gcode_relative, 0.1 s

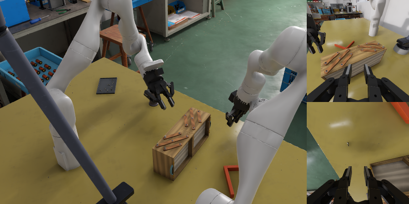R 570 -87 113, 5 27 -96, -98 17 0, 30. L 419 136 179, -30 -84 -45, -94 34 0, 30. Camera -348 -544 945, 57 56 -60, 68 -73 -4

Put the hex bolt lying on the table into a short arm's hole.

T1 G91 G1 X8.1 Y-7.4 Z-12.8 A0.1 B0.0 C0.4 S30.8
